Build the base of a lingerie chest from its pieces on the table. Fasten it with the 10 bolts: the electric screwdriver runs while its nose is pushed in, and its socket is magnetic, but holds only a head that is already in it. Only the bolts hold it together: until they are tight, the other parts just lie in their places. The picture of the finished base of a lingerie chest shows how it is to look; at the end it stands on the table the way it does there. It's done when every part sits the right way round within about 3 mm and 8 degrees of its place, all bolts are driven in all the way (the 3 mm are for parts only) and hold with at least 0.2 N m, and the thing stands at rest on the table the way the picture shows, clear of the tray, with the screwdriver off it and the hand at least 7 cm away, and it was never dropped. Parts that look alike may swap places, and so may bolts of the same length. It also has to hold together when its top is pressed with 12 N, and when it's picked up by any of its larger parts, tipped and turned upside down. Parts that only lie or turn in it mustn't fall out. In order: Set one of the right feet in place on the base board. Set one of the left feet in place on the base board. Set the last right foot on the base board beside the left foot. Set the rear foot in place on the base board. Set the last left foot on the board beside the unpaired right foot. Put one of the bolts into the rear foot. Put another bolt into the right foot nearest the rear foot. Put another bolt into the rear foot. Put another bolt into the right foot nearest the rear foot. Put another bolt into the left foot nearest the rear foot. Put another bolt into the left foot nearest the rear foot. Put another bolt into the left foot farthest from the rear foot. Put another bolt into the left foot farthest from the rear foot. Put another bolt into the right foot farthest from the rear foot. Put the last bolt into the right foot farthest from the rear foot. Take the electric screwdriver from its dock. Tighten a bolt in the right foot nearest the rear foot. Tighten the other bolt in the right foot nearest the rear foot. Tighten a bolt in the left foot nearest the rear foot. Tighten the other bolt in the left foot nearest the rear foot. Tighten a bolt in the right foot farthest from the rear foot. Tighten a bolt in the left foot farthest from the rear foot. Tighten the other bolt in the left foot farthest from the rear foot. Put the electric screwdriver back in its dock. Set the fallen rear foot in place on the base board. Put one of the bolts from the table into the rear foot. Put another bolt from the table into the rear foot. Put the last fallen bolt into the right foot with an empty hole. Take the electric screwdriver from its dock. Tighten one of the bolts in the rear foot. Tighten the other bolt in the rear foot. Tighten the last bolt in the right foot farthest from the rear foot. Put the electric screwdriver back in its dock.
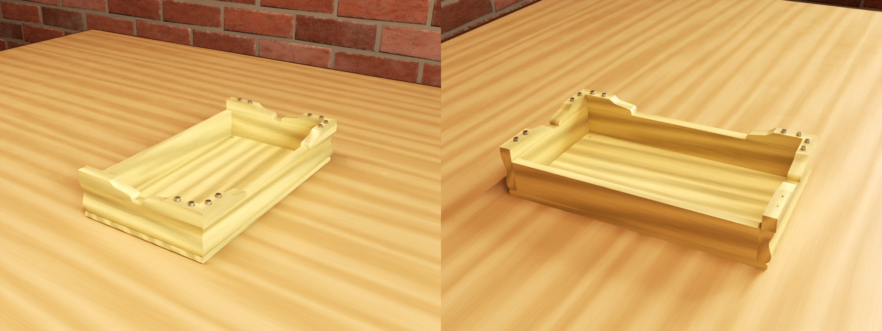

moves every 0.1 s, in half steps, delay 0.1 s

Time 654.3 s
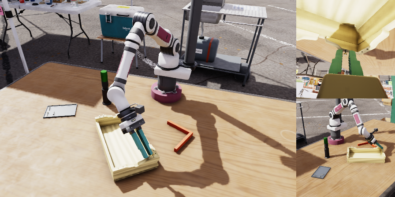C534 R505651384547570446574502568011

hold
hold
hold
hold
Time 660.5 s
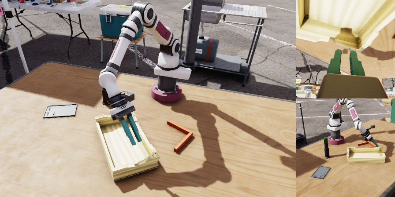C534 R492643393542577452577498564015

R407496560522510513500
R407498560522510513500
R409500560522510513500
R410502562522510513500
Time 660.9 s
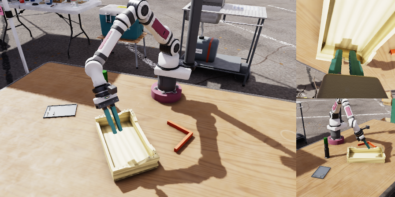C534 R474641405532586461581496558012

R408502562522510513500
R406504563522512513500
R407506565523512515500
R407508565521512516500
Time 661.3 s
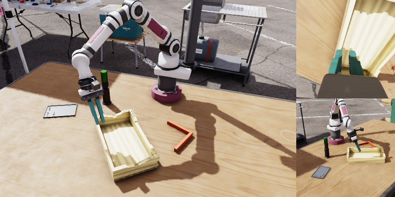C534 R455641418523593472586494551012

R404510564521512516500
R404512564519512516500
R406512563519512516500
R406514563519512516500
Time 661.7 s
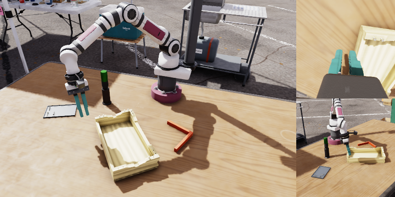C534 R436643431512598484590496543012

R406516563519512516500
R409518564519512516500
R408520562518512519500
R410526562518512519500
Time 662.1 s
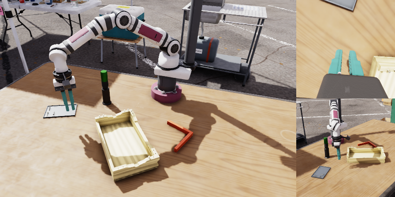C534 R417646444501600496594501535012

R411530559518512519500
R415538558516512520500
R423544550513510518500
R438548540513508517500
